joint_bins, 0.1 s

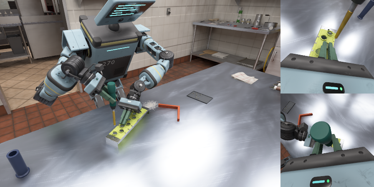R joints 74 45 -15 109 78 -88 -13, 567 -263 218, 45 55 -70, 77 -63 0, 29. L joints 110 0 -102 77 37 -25 -128, 567 -222 64, 43 -74 -52, -87 -50 0, 7. Torso joints 352. Base. Camera 1145 -542 601, -70 52 -49, 60 80 0

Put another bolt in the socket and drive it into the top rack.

127 128 128 128 128 129 127 0 128 128 128 128 128 128 128 20 128 128 128 128
